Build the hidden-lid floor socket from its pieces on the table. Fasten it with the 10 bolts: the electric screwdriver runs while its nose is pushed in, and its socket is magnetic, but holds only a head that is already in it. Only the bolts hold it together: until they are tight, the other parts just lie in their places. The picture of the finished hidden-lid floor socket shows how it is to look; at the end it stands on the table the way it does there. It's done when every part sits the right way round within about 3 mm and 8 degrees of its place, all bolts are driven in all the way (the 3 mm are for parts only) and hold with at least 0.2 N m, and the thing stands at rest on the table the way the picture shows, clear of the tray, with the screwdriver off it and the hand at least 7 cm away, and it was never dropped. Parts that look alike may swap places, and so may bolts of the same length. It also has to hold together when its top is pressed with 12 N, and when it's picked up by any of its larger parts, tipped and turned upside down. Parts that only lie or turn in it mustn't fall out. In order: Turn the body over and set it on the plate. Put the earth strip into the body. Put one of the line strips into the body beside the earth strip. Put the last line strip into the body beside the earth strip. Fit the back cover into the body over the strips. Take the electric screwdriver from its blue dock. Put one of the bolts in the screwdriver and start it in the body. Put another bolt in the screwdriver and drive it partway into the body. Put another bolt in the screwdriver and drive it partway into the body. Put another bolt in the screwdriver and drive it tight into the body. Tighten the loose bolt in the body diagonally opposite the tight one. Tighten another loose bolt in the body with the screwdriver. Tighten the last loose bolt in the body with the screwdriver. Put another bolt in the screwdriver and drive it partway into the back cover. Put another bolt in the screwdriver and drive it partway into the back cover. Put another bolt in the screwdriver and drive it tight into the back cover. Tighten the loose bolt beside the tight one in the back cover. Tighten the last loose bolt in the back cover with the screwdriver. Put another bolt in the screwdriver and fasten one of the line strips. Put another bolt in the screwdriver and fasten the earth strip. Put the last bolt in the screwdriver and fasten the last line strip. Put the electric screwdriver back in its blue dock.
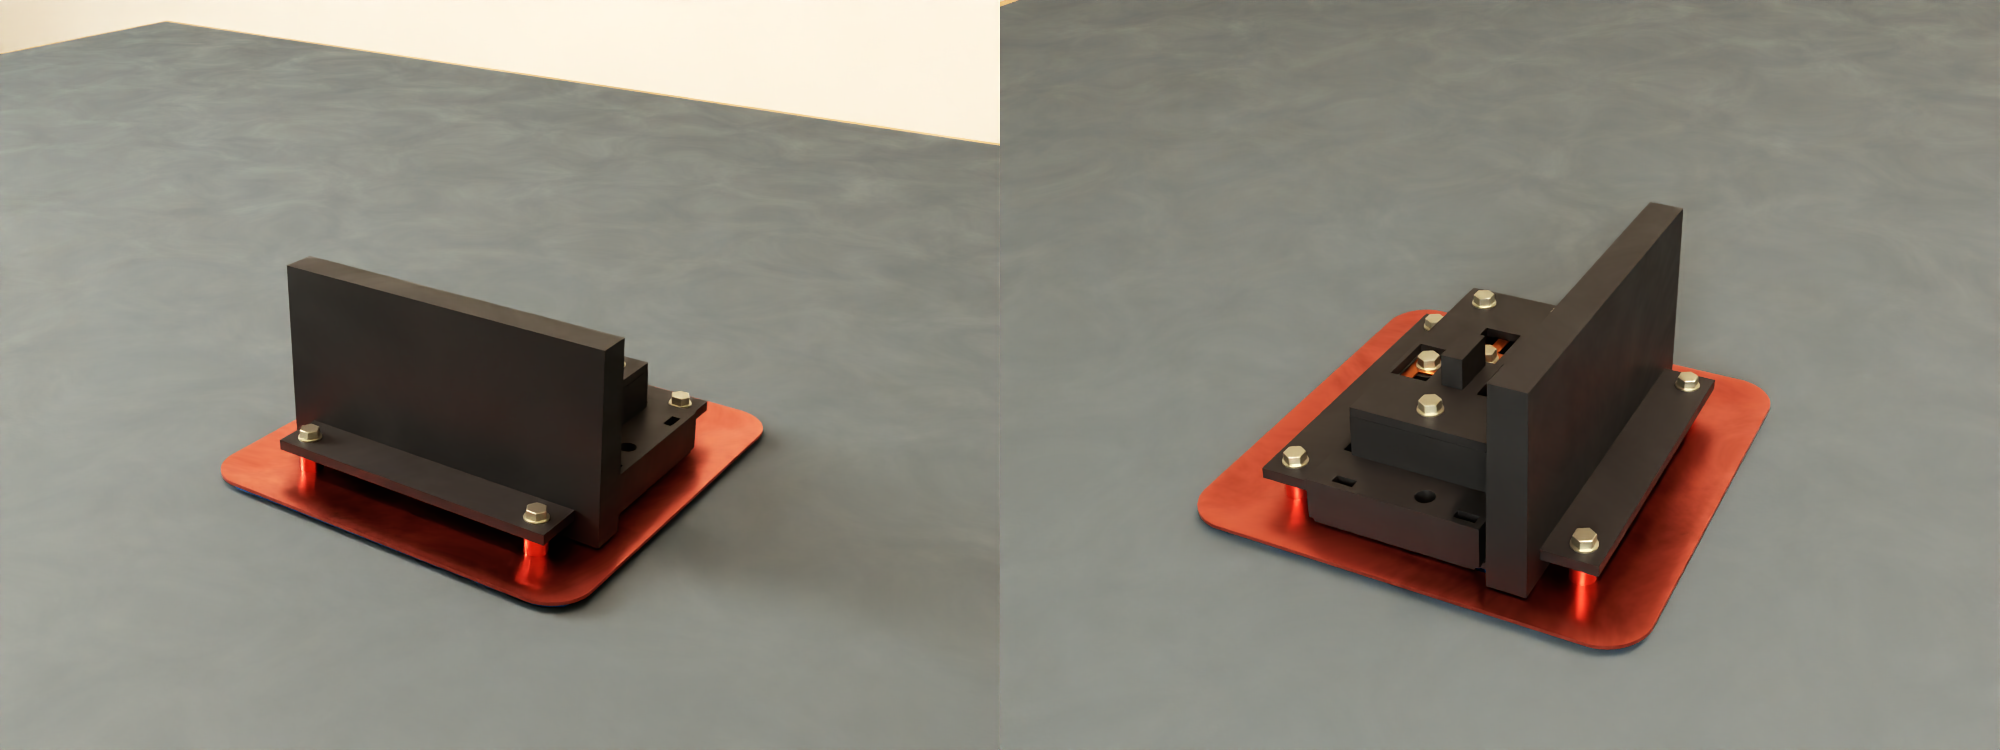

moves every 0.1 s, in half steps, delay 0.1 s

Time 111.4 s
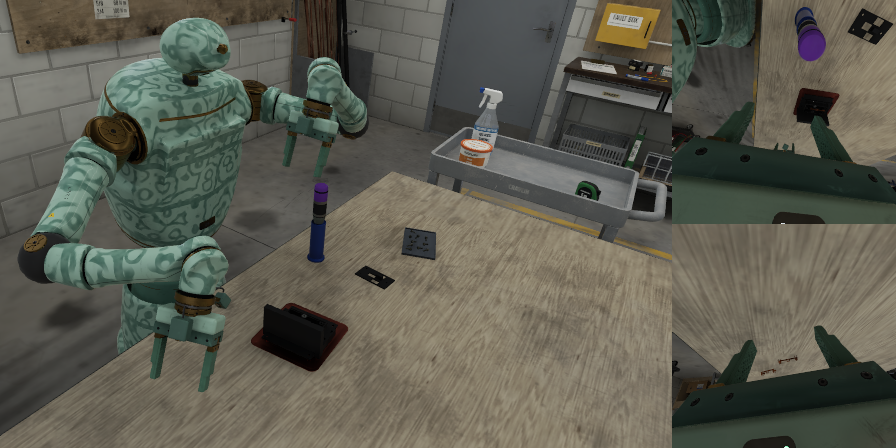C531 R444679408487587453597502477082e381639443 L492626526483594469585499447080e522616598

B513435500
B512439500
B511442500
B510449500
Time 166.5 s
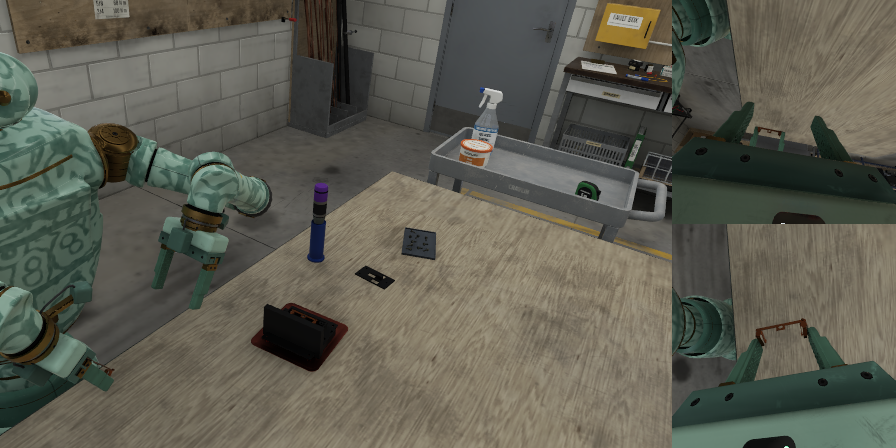C531 R418659395524588542591495458064e351637336 L442644425475586457586499448080e464636509

R524472560518512497500 L459478469489502505500
R514482538512508497500 L475486484
R507488519 L488490493497502503500
R503492512502502500500 L493494496
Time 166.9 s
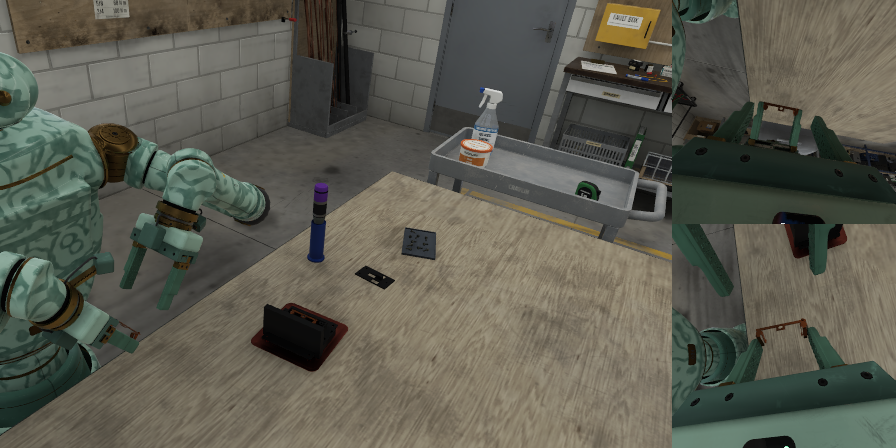C531 R423653409529582549587499450064e359638340 L433639418471582451585498448080e463636502

R502496508502502500500 L495498495498500500500
R501496504 L495498497
hold
L498498500
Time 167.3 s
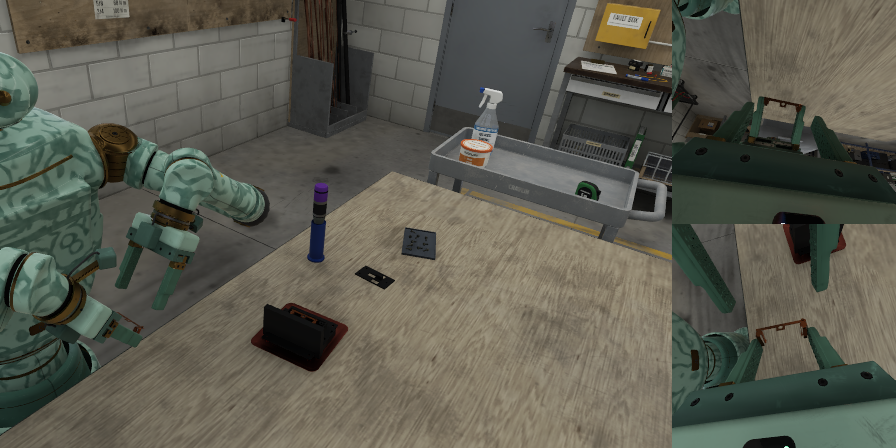C531 R423652410530581550586499449064e360638341 L431638417470581450585499447080e463636501

hold
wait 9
L498502499
L497508495499500502500
L493518489
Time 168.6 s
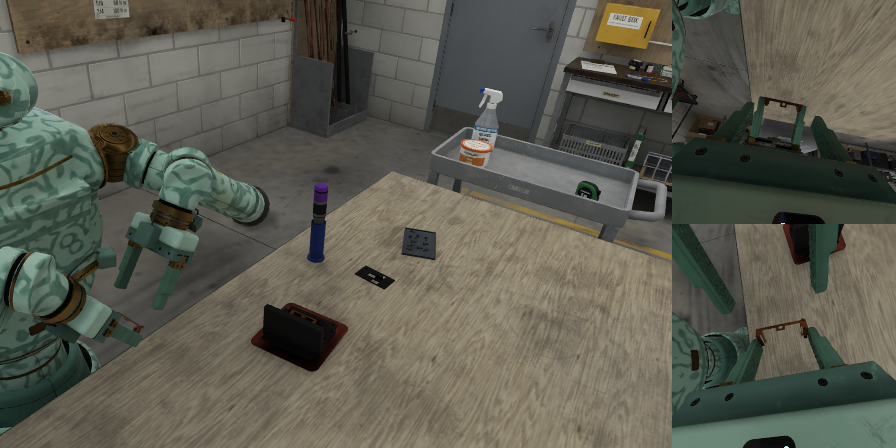C531 R423652410530581550586499449064e360638341 L431639416470581450585498447080e463636501

L490526484499500502500e488532485
L487530483
L488526485498500500500
L491518490
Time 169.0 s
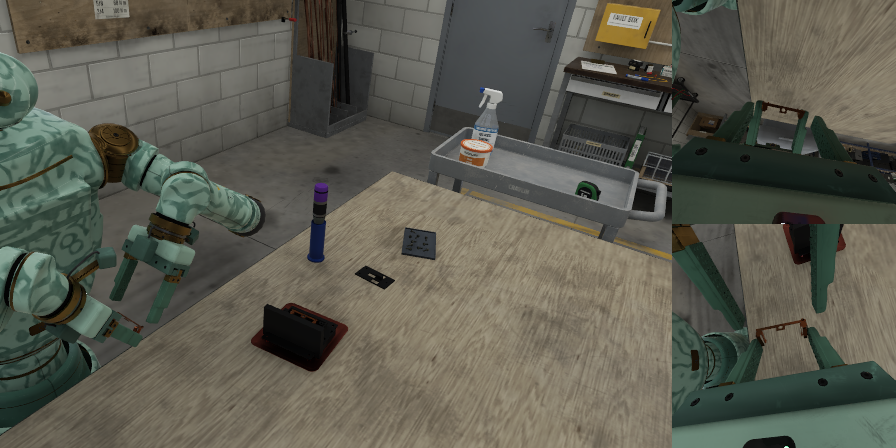C531 R423652410530581550586499449064e360638341 L430644413469580449585500447080e461642498

L494510493
L497504497
hold
hold
